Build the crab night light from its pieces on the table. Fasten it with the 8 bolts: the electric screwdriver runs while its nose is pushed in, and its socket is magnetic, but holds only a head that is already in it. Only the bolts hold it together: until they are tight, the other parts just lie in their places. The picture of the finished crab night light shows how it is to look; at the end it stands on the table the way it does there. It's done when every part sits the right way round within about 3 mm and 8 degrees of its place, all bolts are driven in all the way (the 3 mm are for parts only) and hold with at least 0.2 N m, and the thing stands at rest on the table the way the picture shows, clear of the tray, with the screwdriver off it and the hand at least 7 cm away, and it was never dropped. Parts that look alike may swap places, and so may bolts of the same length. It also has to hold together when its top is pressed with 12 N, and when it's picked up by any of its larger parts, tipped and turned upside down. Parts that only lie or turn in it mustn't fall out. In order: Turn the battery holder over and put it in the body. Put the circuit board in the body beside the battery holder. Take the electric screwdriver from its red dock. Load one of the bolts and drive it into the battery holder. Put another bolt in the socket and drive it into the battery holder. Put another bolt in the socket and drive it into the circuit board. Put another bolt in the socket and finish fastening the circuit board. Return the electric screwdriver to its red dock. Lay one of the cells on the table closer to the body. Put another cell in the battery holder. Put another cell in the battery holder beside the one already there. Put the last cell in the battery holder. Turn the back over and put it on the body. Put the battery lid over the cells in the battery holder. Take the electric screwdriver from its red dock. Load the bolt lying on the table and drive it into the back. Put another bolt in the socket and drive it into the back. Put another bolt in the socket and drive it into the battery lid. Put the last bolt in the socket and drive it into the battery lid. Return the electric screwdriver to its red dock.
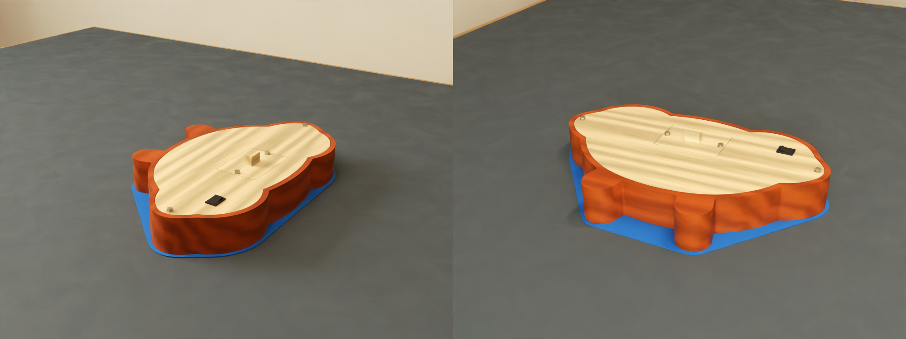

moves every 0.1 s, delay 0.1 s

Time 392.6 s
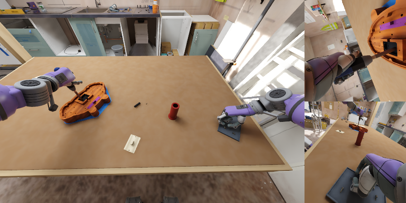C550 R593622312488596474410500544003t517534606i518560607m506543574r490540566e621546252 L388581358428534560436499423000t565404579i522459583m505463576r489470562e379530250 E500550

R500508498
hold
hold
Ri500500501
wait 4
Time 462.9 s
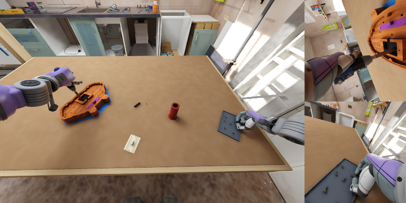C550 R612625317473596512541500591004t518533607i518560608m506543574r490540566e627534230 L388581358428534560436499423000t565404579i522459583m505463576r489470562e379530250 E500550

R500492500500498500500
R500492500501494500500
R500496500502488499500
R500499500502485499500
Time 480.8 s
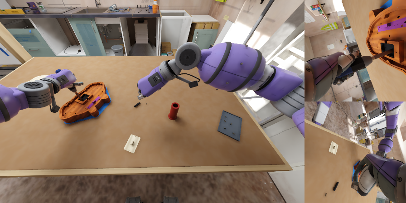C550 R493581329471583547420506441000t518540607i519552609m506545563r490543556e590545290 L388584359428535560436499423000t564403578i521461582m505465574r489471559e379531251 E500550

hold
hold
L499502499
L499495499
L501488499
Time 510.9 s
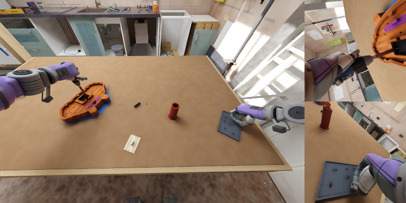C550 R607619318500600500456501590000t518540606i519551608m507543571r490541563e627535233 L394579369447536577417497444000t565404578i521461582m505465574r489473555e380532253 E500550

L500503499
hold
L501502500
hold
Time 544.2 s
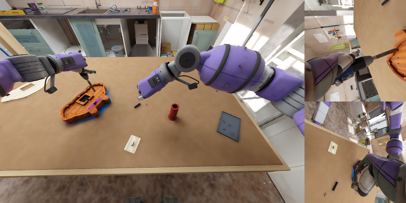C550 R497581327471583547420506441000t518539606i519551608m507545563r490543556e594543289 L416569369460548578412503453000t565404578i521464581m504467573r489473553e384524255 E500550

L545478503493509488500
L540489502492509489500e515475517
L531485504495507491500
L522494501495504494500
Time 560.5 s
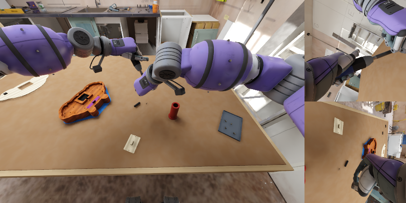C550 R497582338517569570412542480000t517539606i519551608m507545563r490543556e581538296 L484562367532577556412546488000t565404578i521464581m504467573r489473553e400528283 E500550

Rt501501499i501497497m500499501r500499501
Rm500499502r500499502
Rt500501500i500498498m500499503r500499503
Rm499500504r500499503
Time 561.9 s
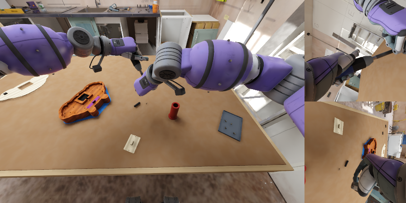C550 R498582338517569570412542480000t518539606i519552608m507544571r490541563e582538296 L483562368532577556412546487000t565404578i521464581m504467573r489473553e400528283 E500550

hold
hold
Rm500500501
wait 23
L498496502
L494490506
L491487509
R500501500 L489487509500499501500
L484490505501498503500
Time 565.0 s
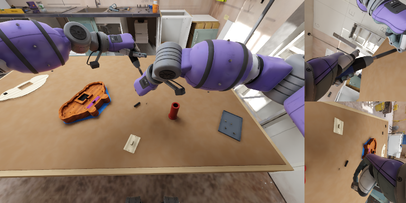C550 R498582338517569570412542480000t518539606i519551607m507544571r490541563e581538296 L481559370532577556412546487000t565404578i521464581m504467573r489473553e400528283 E500550

L477496500503496505500
R499496496 L469502493504494507500
R498492491 L464505487505492509500e479480476
R499491490499501501500 L461507485506491511500
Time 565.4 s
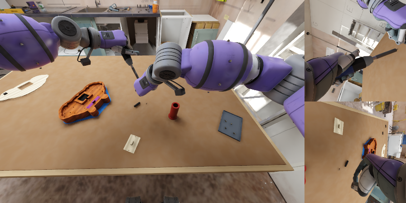C550 R500583337517569570412542480000t518539606i519551607m507544571r490541563e584539295 L474558370523576561410540485000t565404578i521464581m504467573r489473553e399526279 E500550

R502493492499504502500 L459507485507490512500
R505498495498507504500 L463508486506491511500e487477475
R509500497498509505500e508502497 L469504487505493509500e488489478
R511502498497510505500 L472504488504493508500
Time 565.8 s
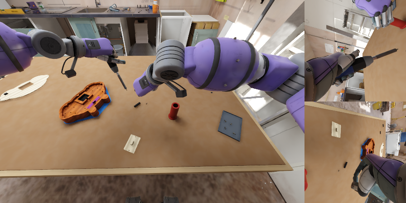C550 R498579334519571568409539484000t518539606i519551607m507544571r490541563e583537295 L454561365502571571407527475000t565404578i521464581m504467573r489473553e388515267 E500550

R513502499497513506500 L468505488505492509500
R515504498496515507500 L463509486505491511500
R515504499496515508500 L460510486506490511500
R515503499496516508500 L459509486507490511500
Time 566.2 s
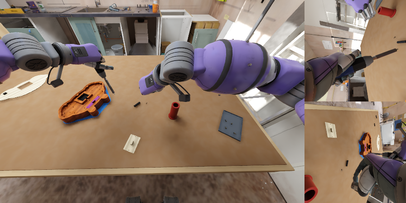C550 R507581332524576560405530500000t518539606i519551607m507544571r490541563e590539292 L442564359485564575407517467000t565404578i521464581m504467573r489473553e384521257 E500550

R515504498496516508500 L459508485507490512500
R515504499496516508500 L460507485507491512500
R516504499496516508500 L460507486506491511500
R516502499496516507500 L461507487506491510500
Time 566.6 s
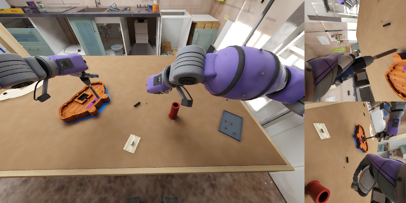C550 R513583332527582551404520520000t518539606i519551607m507544571r490541563e596543288 L425567354466553578411507456000t565404578i521464581m504467573r489473553e379529244 E500550

R517503499496516508500 L467509489505492509500
R516504499496516508500 L478511492504495507500
R517504499496516507500 L489513496502497504500
R517504499496516507500e511501489 L496516498
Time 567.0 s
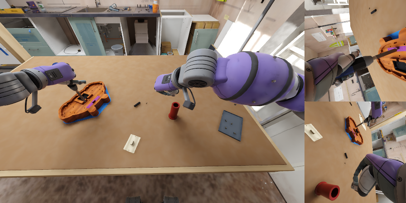C550 R517583331528588539409510541000t518539606i519551607m507544571r490541563e598544284 L406569349450540577416499446000t565404578i521464581m504467573r489473553e375531235 E500550

R516504499496516508500 L500514500
R516504499496516508500 L500510500
R516505498496516508500 L500506500
R516504498497516508500
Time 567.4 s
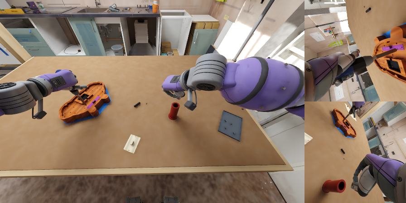C550 R525586330525594525423503564000t518539606i519551607m507544571r490541563e603546279 L404576348447538576417498444000t565404578i521464581m504467573r489473553e375531236 E500550

R517504499496516508500
R517504498496515507500 L501500500
R517503499496516507500
R517504499496516508500
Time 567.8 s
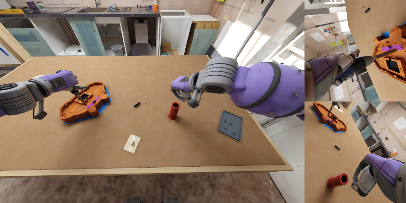C550 R532588329518597514440499580000t518539606i519551607m507544571r490541563e608548274 L404577348447538576417498444000t565404578i521464581m504467573r489473553e375531237 E500550

R518504499496516508500
R518504498496516508500
R518504498496515508500
R520505498496514508500
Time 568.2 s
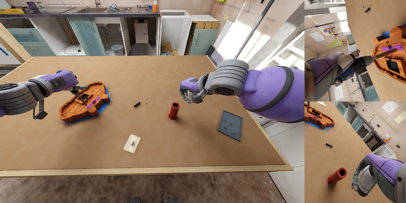C550 R538589329510599506459499591000t518539606i519551607m507544571r490541563e612548268 L404577348447538576417498444000t565404578i521464581m504467573r489473553e375531237 E500550

R527509497497510507500
R534513495497504507500e520488468
R540517493497499508500
R543519493497496508500
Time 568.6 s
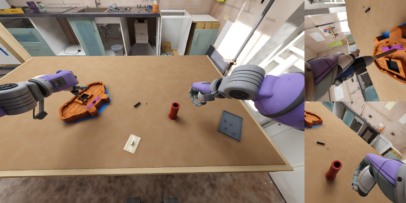C550 R550594327497600499475500597000t518539606i519551607m507544571r490541563e619546258 L404577348447538576417498444000t565404578i521464581m504467573r489473553e375532237 E500550

R543519493497495507500
R543518493497494507500
R544518494498494508500
R546519495498495508500
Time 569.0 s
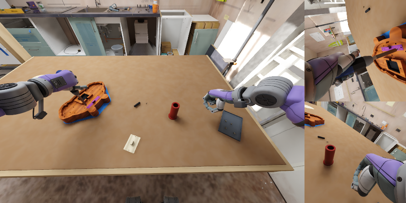C550 R566600324488599494470502595000t518539606i519551607m507544571r490541563e625539243 L404576348447538576417498444000t565404578i521464581m504467573r489473553e375531237 E500550

R544518495498495507500
R542518495498495507500
R535514495499496505500
R528511496499497503500
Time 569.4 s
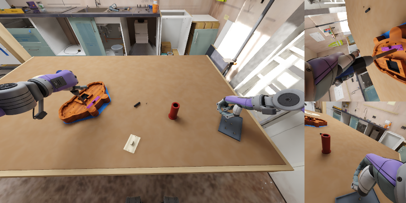C550 R587609321476596489461501592000t518539606i519551607m507544571r490541563e626537237 L404576348447538576417498444000t565404578i521464581m504467573r489473553e375531237 E500550

R523510496
R521511495
R521510496500500500500
R522510496
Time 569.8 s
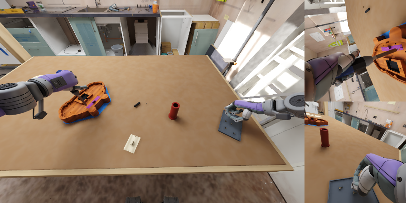C550 R597613320473596488459500591000t518539606i519551607m507544571r490541563e626538237 L404576348447538576417498444000t565404578i521464581m504467573r489473553e375531237 E500550

R519509497
R516508498
R511504499
hold
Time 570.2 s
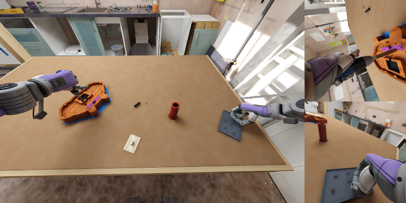C550 R606618318473596488459500591000t518539606i519551607m507544571r490541563e626539237 L404576348447538576417498444000t565404578i521464581m504467573r489473553e375531237 E500550

hold
hold
hold
hold
hold
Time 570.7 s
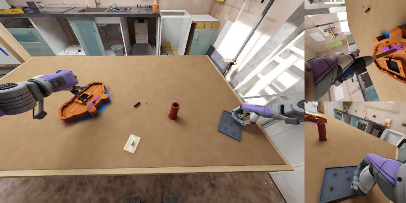C550 R607618318473596488459500591000t518539606i519551607m507544571r490541563e626540237 L404576348447538576417498444000t565404578i521464581m504467573r489473553e375531237 E500550

hold
hold
hold
hold
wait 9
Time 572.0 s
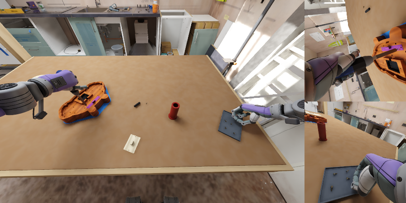C550 R607618318473596488459500591000t518539606i519551607m507544571r490541563e626539237 L404576348447538576417498444000t565404578i521464581m504467573r489473553e375531237 E500550

hold
hold
hold
hold
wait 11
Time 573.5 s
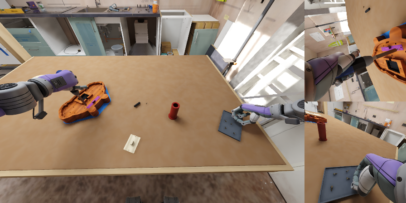C550 R607618318473596488459500591000t518539606i519551607m507544571r490541563e626540237 L404576348447538576417498444000t565404578i521464581m504467573r489473553e375531237 E500550

hold
hold
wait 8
R499501499
R496504497t500499500i500502500m500500501r500499501 L500502499
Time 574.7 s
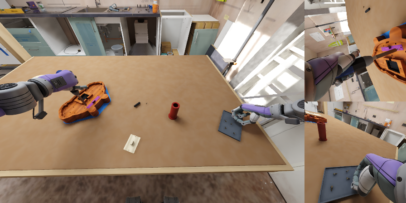C550 R607618318473596488459500591000t518539606i519551607m507544571r490541563e626540237 L404576348447538576417498444000t565404578i521464581m504467573r489473553e375531237 E500550

R492508496500501500500t500497500i499506500m500500502r500499502 L500504499
R492509496t500495500i499509500r500499503 L500504500
R494509497500501500500m499500502 L501504500
R497509498 L501503500
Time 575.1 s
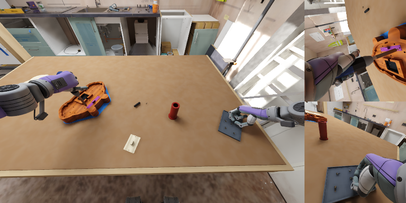C550 R605621317473596488460500592000t518536606i519556607m507544573r490540565e626540237 L404578348447538576417498444000t565404578i521464581m504467573r489473553e375532237 E500550

R499508499m500500501 L500502500
R500505500 L500502500
L501502499
L501502499
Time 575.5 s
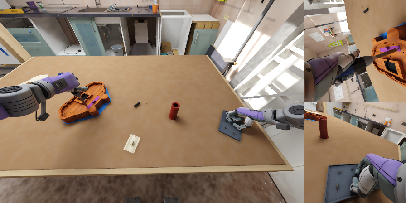C550 R604624316473596488460500592003t518534606i518560607m506544574r490540566e626541237 L404579348447538576417498444000t565404578i521464581m504467573r489473553e376532237 E500550

L500503500
Rt499500501i499501501
hold
hold
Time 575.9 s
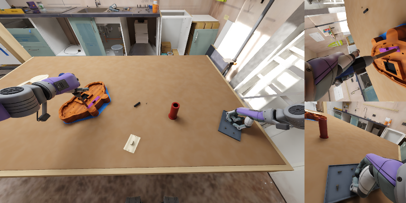C550 R604624316473596488460500592003t518534606i518560607m507544574r490540566e626541237 L404580348447538576417498444000t565404578i521464581m504467573r489473553e376532238 E500550

Rt499499501
hold
hold
L501499500
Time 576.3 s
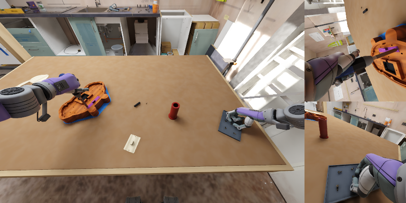C550 R604624316473596488460500592003t518534606i518560608m507544574r490540566e626541237 L404580348447538576417498444000t565404578i521464581m504467573r489473553e376532238 E500550

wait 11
R500501500t499499501
R500500500t499502500i500497500
Rt500504500i501495500
Ri501495500
Ri501495500
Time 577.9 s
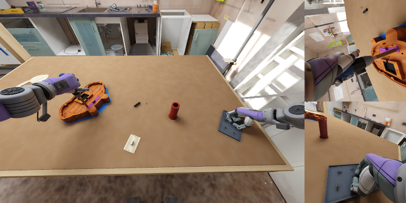C550 R604624316473596488460500592000t517536606i519557608m507544574r490540566e626541237 L404580348447538576417498444000t565404578i521464581m504467573r489473553e376532238 E500550

Rt500502500i500495500
hold
Rt500502500
Rt500504500
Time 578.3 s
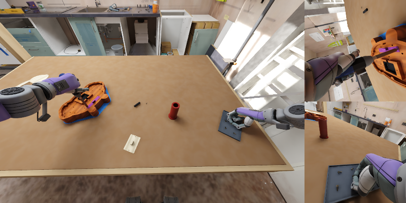C550 R604624316473596488460500592000t517539606i519552608m507543574r490540566e626541237 L404580348447538576417498444000t565404578i521464581m504467573r489473553e376532238 E500550

hold
Rt500501499i500497498
Rt500501498i501496497m500500497r500501498
Rr500500497
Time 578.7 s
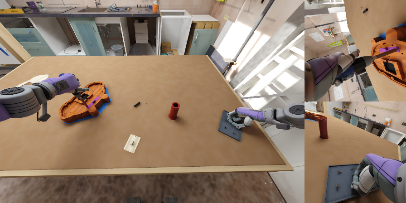C550 R604624316473596488460500592000t517540607i519553609m507543574r490540566e626541237 L404580348447538576417498444000t565404578i521464581m504467573r489473553e376532238 E500550

Rm500500497
Rm500500497r500500497
Ri500497499m500500497
Rm500500497r500501498
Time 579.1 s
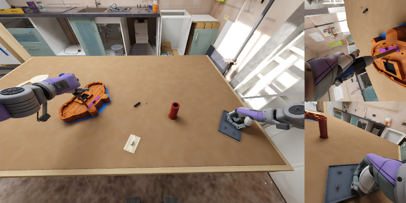C550 R604624316473596488460500592000t517539606i519552608m507544570r490540562e626541237 L404580348447538576417498444000t565404578i521464581m504467573r489473553e376532238 E500550

Rr500501498
hold
hold
hold
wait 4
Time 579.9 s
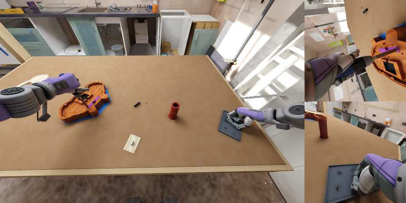C550 R604624316473596488460500592000t517538606i519551608m507544567r490541560e626541237 L404580348447538576417498444000t565404578i521464581m504467573r489473553e376532238 E500550

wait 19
Rt501502499
hold
hold
hold
Rt500503499
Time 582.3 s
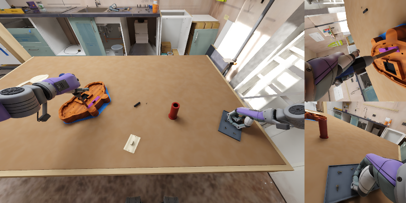C550 R604624316473596488460500592000t518538606i519551608m507544567r490541560e626541237 L404580348447538576417498444000t565404578i521464581m504467573r489473553e376532238 E500550

hold
hold
hold
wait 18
R500498500
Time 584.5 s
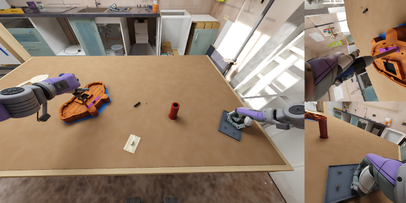C550 R604624316473596488460500592000t518539606i519551608m507544567r490541560e626541237 L404580348447538576417498444000t565404578i521464581m504467573r489473553e376532238 E500550

R500496500
R500493500500501500500
R500492500500502500500
R500494499500507500500
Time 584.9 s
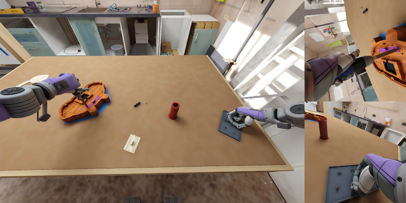C550 R604622316473596488461500592000t518539606i519551608m507544567r490541560e626540237 L404580348447538576417498444000t565404578i521464581m504467573r489473553e376532238 E500550

R500497499500513500500
R501500498500516500500
R501500498500518500500
R501500498500518500500
